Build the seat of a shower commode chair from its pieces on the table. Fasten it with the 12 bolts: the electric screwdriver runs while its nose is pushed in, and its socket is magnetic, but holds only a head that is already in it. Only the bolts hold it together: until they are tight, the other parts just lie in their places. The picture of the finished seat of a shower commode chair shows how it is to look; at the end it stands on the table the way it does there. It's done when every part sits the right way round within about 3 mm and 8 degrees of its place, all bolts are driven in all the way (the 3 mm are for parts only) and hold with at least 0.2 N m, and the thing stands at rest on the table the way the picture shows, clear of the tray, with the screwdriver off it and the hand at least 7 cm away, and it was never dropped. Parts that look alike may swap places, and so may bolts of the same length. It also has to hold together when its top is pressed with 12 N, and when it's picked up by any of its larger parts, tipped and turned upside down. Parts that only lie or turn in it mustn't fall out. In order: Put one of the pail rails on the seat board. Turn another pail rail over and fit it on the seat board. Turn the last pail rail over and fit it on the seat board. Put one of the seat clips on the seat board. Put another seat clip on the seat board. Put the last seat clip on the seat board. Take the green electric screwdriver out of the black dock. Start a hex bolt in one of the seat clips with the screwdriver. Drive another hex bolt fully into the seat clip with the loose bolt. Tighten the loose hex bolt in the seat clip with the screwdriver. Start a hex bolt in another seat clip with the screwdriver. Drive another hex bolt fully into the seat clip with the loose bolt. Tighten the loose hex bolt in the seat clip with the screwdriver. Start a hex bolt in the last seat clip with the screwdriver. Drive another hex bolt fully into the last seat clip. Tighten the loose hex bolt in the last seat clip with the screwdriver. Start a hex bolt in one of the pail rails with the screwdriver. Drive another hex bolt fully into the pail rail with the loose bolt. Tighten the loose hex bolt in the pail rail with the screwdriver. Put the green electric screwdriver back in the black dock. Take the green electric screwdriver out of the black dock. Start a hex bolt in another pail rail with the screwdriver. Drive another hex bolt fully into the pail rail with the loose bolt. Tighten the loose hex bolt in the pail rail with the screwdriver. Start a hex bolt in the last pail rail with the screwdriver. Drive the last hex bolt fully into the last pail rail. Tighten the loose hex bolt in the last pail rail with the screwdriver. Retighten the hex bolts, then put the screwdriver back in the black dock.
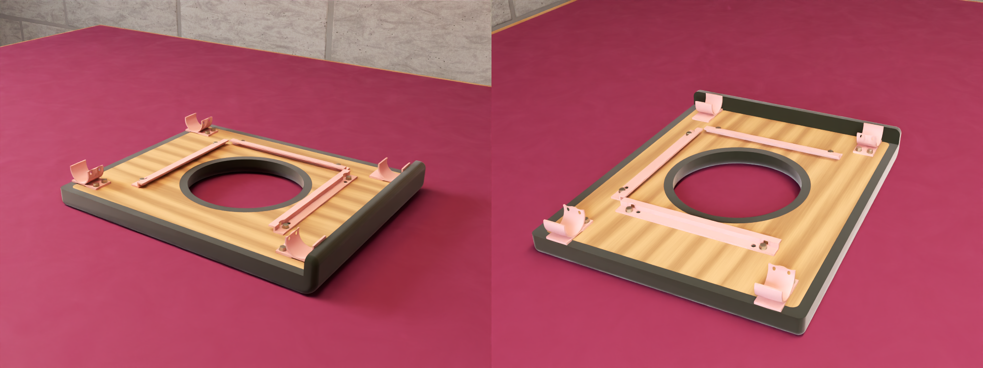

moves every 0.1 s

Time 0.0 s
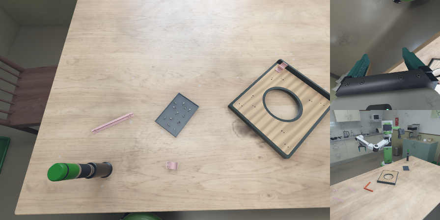C569 R636564154501600500418501557094e607538224 E535569

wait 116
E497499
E482495
E454487
E420478
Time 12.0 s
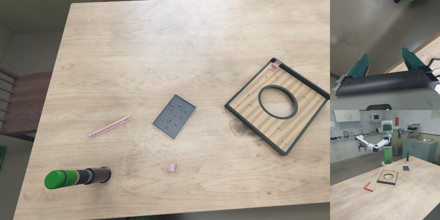C568 R641563160501600500415501553094e608538229 E531568

E390469
E369463
E362461
E367463
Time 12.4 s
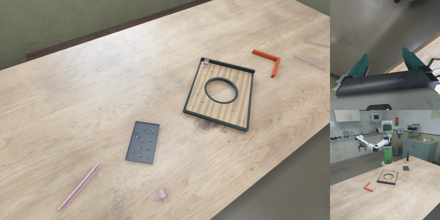C560 R659567229501600501400501509094e600541276 E501559

E386468
E415476
E450486
hold
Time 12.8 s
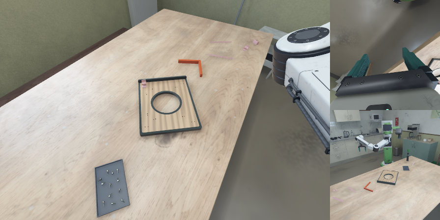C553 R646567300501600501407501463094e571542315 E477552

hold
hold
hold
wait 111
R500499500
